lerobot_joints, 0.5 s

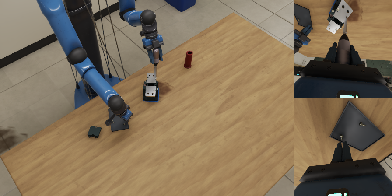R joints -1 21 63 15 -89 -106, 539 -152 36, -8 25 -96, -96 -28 0, 6. L joints -14 -2 131 0 -100 -1, 468 116 253, 46 -12 -88, 26 96 0, 39. Torso joints 742. Base. Camera 1242 -577 1359, -45 37 -81, 64 77 -1
{"right_j1.pos": -1.0, "right_j2.pos": 20.9, "right_j3.pos": 63.3, "right_j4.pos": 14.7, "right_j5.pos": -88.7, "right_j6.pos": -106.0, "right_grip.pos": 7, "left_j1.pos": -14.4, "left_j2.pos": -2.4, "left_j3.pos": 130.6, "left_j4.pos": 0.0, "left_j5.pos": -100.0, "left_j6.pos": -0.9, "left_grip.pos": 41, "t1.pos": 742.3, "forward.pos": 0.0, "left.pos": 0.0, "turn_left.pos": 0.0}

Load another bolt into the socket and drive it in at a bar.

{"right_j1.pos": -1.0, "right_j2.pos": 20.8, "right_j3.pos": 62.9, "right_j4.pos": 14.7, "right_j5.pos": -88.0, "right_j6.pos": -105.9, "right_grip.pos": 9, "left_j1.pos": -14.4, "left_j2.pos": -2.3, "left_j3.pos": 130.8, "left_j4.pos": 0.0, "left_j5.pos": -100.2, "left_j6.pos": -0.9, "left_grip.pos": 1, "t1.pos": 742.4, "forward.pos": 0.0, "left.pos": -0.1, "turn_left.pos": 0.0}
